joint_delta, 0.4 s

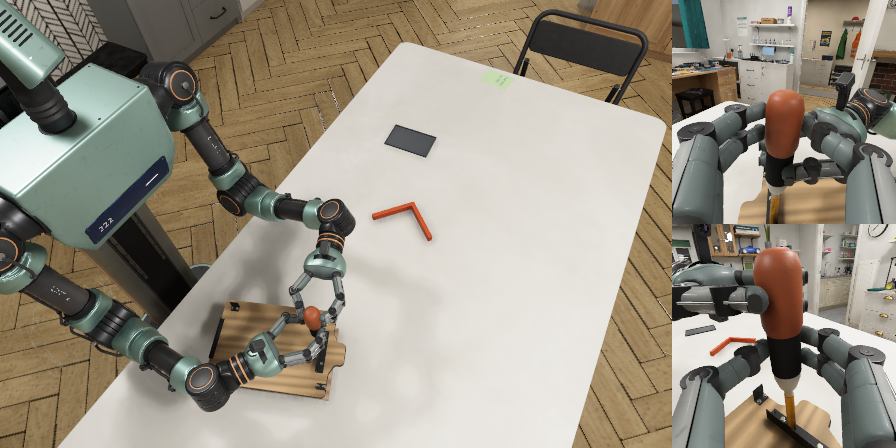R joints 10 -4 96 77 -62 18, 586 -11 211, 49 87 0, 87 -49 1, 22, tips 0 -19 145, 12 19 147, -12 20 147. L joints 19 -3 94 79 -73 24, 584 -2 257, 33 -95 -1, -95 -33 0, 28, tips 0 22 144, 12 -22 146, -12 -23 146. Torso joints 671. Base. Camera 833 -250 1088, -32 46 -83, 86 51 -5

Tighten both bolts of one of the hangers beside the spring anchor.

R484505520503497507485t500530484i500473487m500470486 L490497515496499508485t500468483i500524491m500525490 B500500500
